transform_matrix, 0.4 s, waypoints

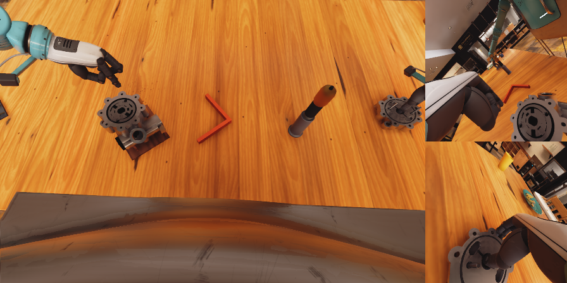R 523 -619 24, -10 7 -99, 58 -80 -11, 42, tips 16 18 125, 21 72 125, 5 77 125. L 446 256 193, 4 -32 -95, -10 94 -32, 0, tips 21 -44 80, 17 -47 124, 6 -44 74. Base. Head 3 66. Camera 122 2 595, 40 2 -92, 4 -100 0
right matrix: 0.806 0.584 -0.103 0.523 0.591 -0.804 0.066 -0.619 -0.044 -0.115 -0.992 0.024; gripper: 0.042; thumb: 0.016 0.018 0.125; index: 0.021 0.072 0.125; middle: 0.005 0.077 0.125
left matrix: -0.994 -0.097 0.040 0.446 -0.105 0.942 -0.319 0.256 -0.007 -0.322 -0.947 0.193; gripper: 0.000; thumb: 0.021 -0.044 0.080; index: 0.017 -0.047 0.124; middle: 0.006 -0.044 0.074
base: 0.000 0.000 0.000
head: 0.044 1.159

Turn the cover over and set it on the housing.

right matrix: 0.806 0.583 -0.104 0.524 0.591 -0.804 0.066 -0.619 -0.045 -0.114 -0.992 0.051; gripper: 0.027; thumb: 0.017 0.046 0.117; index: 0.021 0.056 0.121; middle: 0.005 0.065 0.123
left matrix: -0.995 -0.096 0.041 0.445 -0.104 0.942 -0.320 0.256 -0.008 -0.323 -0.947 0.193; middle: 0.006 -0.043 0.074
